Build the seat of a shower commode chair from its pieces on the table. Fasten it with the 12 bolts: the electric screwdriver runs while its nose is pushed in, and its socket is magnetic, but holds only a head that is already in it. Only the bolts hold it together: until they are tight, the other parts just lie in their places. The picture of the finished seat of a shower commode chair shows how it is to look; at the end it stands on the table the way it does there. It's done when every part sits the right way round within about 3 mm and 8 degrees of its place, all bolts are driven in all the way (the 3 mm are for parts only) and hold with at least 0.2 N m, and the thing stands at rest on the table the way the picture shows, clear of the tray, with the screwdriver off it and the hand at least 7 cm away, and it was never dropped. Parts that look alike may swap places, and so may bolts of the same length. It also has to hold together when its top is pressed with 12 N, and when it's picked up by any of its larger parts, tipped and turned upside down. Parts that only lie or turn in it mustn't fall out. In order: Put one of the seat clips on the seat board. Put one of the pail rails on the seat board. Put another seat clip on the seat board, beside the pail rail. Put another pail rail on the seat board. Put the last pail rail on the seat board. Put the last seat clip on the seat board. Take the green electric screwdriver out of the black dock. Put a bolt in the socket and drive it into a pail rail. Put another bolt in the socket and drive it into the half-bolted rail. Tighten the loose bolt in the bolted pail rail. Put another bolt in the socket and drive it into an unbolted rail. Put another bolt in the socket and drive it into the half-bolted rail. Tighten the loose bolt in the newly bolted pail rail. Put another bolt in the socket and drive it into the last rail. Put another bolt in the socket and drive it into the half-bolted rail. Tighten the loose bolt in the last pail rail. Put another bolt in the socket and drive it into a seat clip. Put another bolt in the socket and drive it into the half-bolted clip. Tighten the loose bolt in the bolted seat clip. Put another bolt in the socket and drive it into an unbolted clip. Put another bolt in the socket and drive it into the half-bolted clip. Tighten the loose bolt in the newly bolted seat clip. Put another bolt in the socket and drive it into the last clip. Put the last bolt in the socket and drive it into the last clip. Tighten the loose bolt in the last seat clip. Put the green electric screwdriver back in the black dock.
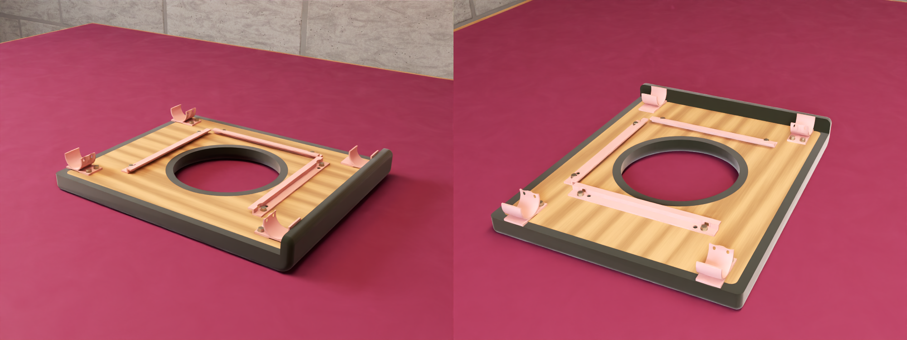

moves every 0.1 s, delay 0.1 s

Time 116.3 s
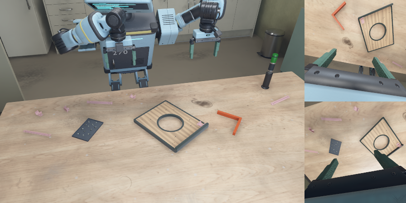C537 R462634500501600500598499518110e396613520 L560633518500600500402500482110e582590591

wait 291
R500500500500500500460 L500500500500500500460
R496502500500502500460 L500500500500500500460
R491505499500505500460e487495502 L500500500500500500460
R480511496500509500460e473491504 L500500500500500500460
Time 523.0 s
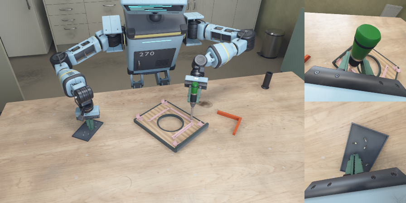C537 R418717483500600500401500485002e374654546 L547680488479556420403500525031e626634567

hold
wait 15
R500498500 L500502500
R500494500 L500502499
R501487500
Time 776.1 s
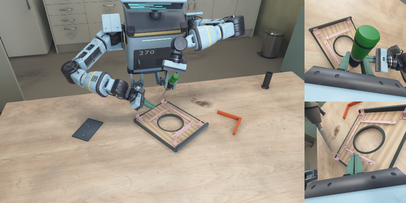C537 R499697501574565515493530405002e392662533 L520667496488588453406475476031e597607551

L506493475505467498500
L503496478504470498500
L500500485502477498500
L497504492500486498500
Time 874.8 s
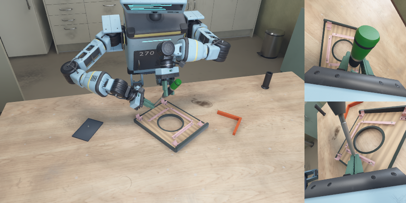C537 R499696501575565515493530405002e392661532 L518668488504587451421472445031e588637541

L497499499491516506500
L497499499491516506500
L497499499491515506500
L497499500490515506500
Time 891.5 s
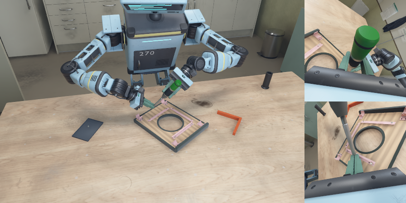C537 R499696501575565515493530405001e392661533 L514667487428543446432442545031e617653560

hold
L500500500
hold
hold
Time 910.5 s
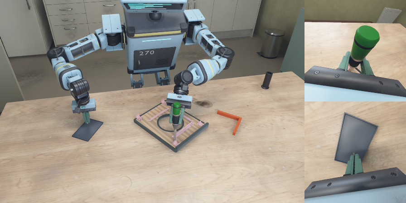C537 R413708489501600499401501486002e369649553 L523679450478554419403500526031e593649544

R521494500502531495500 L500506500
R523498501503535494500 L500506500
R525499501504536494500
R526500500505537494500
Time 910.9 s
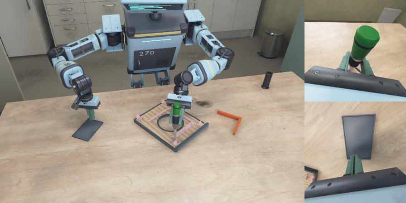C537 R422706490509600501406508532002e371650550 L523680450478554419403500526031e593650544

R526500500505537494500
R525500501506537494500 L500506499
R525500502507537494500e505502495
R525500502508536495500
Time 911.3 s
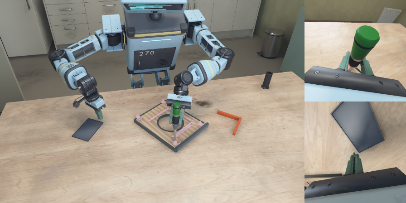C537 R433706490518598502437510577002e373652547 L523680450478554419403500526031e593650544

R525499501509536495500
R525500501510536494500 L500506499
R525499500510536494500
R525499500511536495500 L501505499
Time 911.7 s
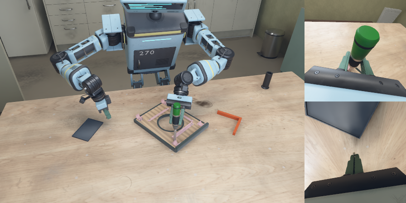C537 R445705491529596503493499600002e376655545 L523680450478555419403500526031e593650544

R525499501512536495500e507503493 L501502500
R525498501513535495500 L501498499
R525498501514535495500
R524499501515535495500
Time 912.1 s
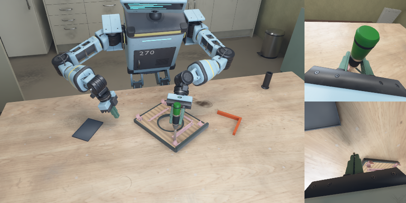C537 R455704492536593503538482591002e379657542 L523679449478555419403499526031e593649544

R524498501515534495500 L500500500
R524498501516534495500
R524498501517534495500e507503494
R524499501518533495500
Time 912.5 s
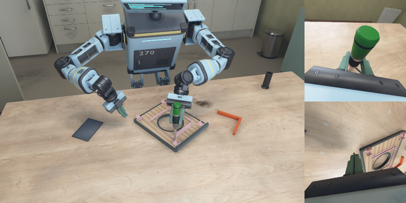C537 R465704492545589504574460554002e383659539 L523679449478555419403499526031e593649544

R524498500518533495500
R524498501519532496500
R524498501520532496500
R525498500520532495500
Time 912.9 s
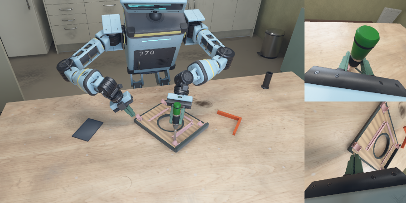C537 R476703493553585505585447502002e387662537 L523679449478555419403499526031e593649544

R525499500521531495500
R524499500522530496500e510504493
R524499500523530496500
R524499501523530496500
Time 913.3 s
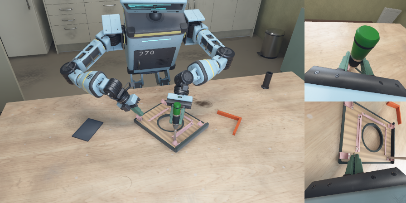C537 R488702493561579506566453442002e391664534 L523679449478555419403499526031e593649544

R525500502524529496500
R524500502525528496500
R524499502525527496500
R523500501524526496500
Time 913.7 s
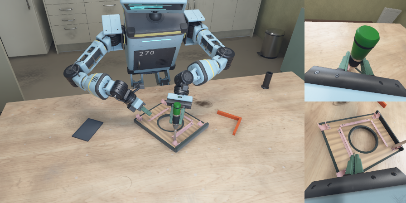C537 R497702493567574506537474410002e396668532 L523679449478555419403499526031e593649544

R520506501519520497500
R517513500514514498500e510506498
R512517500508507499500
R508517500
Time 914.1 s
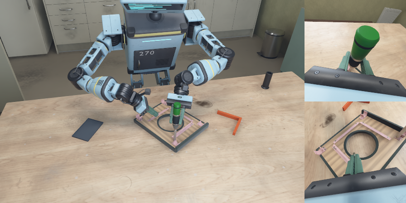C537 R505705493572569507510499401002e401671531 L523679449478555419403499526031e593649544

R504514501500501500500
R502508501
R501506501
R501505501
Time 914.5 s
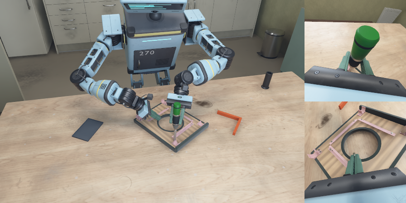C537 R507710494572569506509499400002e402673532 L523679449478555419403499526031e593649544

R501504500
hold
hold
hold
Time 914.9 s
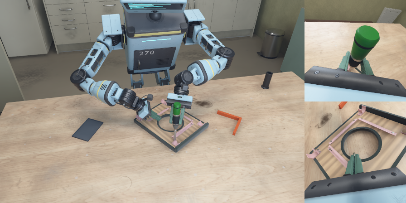C537 R507711494572569506509499400002e402673532 L523679449478555419403499526031e593649544

hold
hold
hold
hold
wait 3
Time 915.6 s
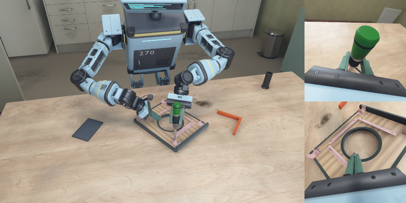C537 R507711494572569506509499400002e402673532 L523679449478555419403499526031e593649544

hold
hold
hold
hold
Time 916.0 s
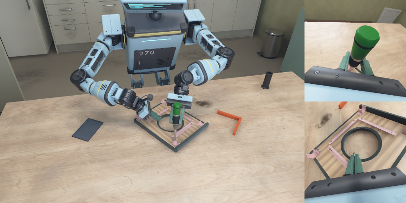C537 R507711494572569506509499400002e402673532 L523679449478555419403499526031e593649544

hold
hold
L500499500
L500495499
L500491500
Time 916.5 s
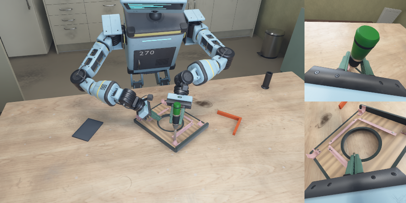C537 R507711494572569506509499400002e402673532 L523679449478555419403499526031e593649544

R500504500 L500488500
L500488501
L500486501
R500501500 L500484502500499500500
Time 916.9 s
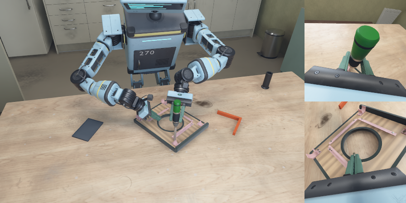C537 R507711494573569506509499400002e402673532 L523675450478555419403499526031e594646544

R500496500 L500486502
R498487502502501501500 L499489509505495503500
R495475505504503500500 L498491521512487508500
R486469509511506499500 L497493531517480511500
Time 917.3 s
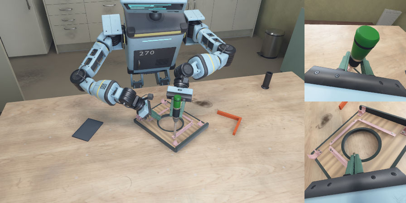C537 R506706495572569507507502400002e401671531 L523669454483560422402492516031e593643543

R474466514519510499500 L498496536519476511500
R475474515520511499500 L500495538519474510500
R488488511514508499500 L501493538518472509500
R500500507508504500500 L501492539517471508500
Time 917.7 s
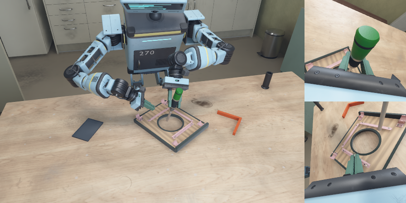C537 R498695500574566512494525403002e393667535 L522667468496576435404479480031e589639542

R505504503 L501492539517470507500
R505504502 L499494535514473505500e485488496
L497499528510479503500e489486497
R500501500 L496504519506487501500
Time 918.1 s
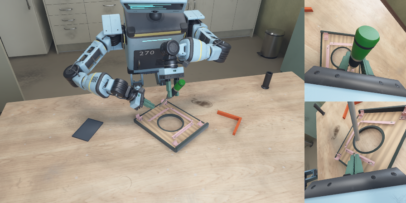C537 R500696501574565514492529405002e394668534 L522664484512589456425479437031e583635540

L496507509503494500500e496497499
L497505503
L499502500
hold
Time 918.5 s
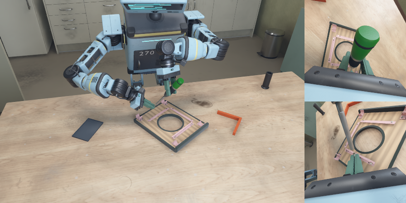C537 R499697501574565514492529405002e394668534 L521667487514590459428481433031e582634540

hold
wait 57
L499500501
L498503501
L497504501
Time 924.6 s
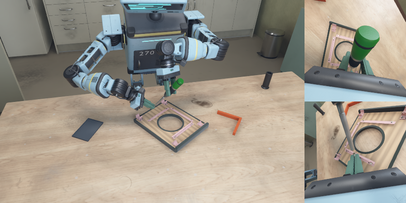C537 R499697501574565514492529405002e394668534 L521667487514590459428481433031e582634539

R500499500 L497504501
L497503501
L498502502
L498501502
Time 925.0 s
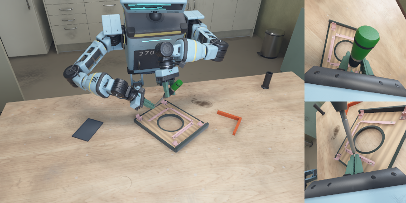C537 R499696501574565514492529405002e394668534 L519669487514590459428481433031e581635539

hold
L498501501
R500499500500500499500
hold
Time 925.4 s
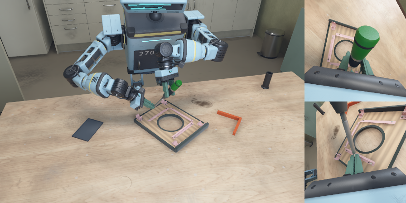C537 R499697501574566514493529405002e393668534 L519669487515590459428481433031e581635539

hold
L500500500
hold
hold
R501499500
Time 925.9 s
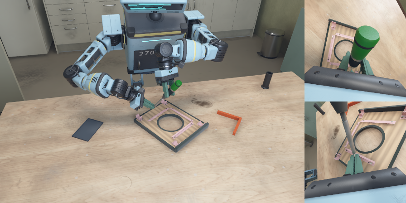C537 R499697501574565514493529405002e393668534 L519669487514590459428481433031e581635539

hold
L500499499
L501499499499500501500
L501500501
L501500502
L499499503
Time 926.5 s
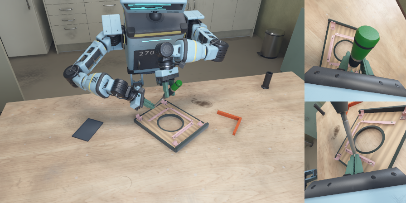C537 R499697501574565514493529405002e394668534 L519669487513590458428480433031e582636539

L498498502
L498499500
L498500498499503501500
L498500498495509503500
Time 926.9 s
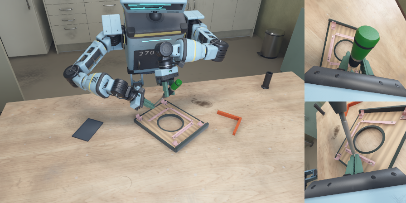C537 R499697501574565514493529405002e393668534 L519669488513590458428480434031e582635539

L498500499491514505500
L499500500490516506500
L498500500491516506500
L498500499491516505500
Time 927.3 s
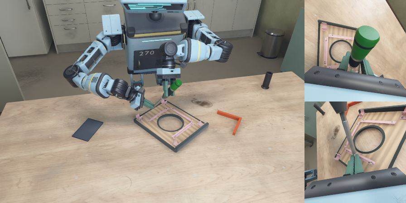C537 R499697501574565514493529405002e394668534 L518669487497584446418467453031e592639543

L497500499491516505500
L498500500491515506500
L498499500490515506500
L497499500490516506500
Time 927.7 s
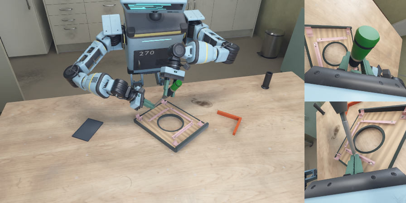C537 R499697501574565514493529405001e393668534 L517669487477575438413455478031e602644548

L497499500491516506500
L497499500491516505500
L497499500490515505500
L497500501490515506500
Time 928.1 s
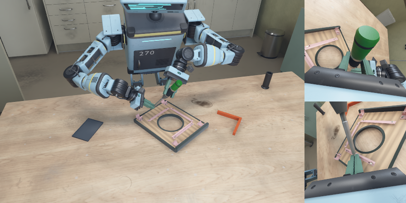C537 R499697501574565514493529405002e393668534 L516668486456563436415447505031e610649553

L497500501491516506500
L497499501491516506500
L497498501491516505500
L498499502491516505500
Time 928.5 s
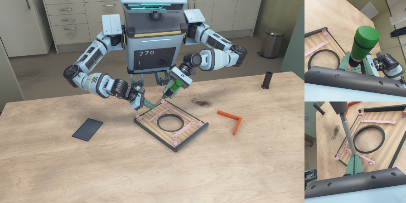C537 R499697501574565514493529405001e393668534 L515668487437550441425442532031e616653559

L499499501492512505500
L500498500496506503500
L500498499
hold
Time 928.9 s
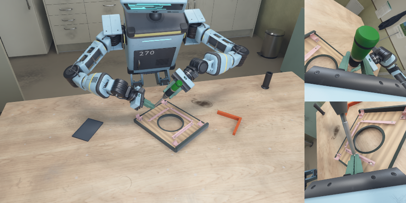C537 R499696501575565514493529405001e394668534 L515667487426541447434442548031e618653561

hold
hold
R500500500
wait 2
L500499499
L500500499
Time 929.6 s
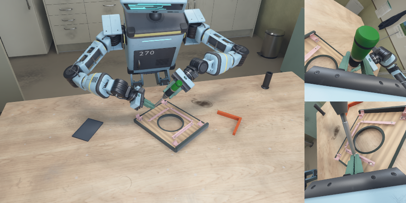C537 R499697501575565514493529405002e394668534 L515667487426542447434442547031e618653560

L501500501
L501500502
L500499502
L499498502
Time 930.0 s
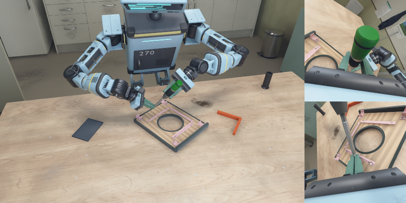C537 R499697501575565514493529405002e394668534 L515667487426541447433442547031e618654561

L498499501
L498500500501498499500
L500502499505492497500
L502502499509487496500
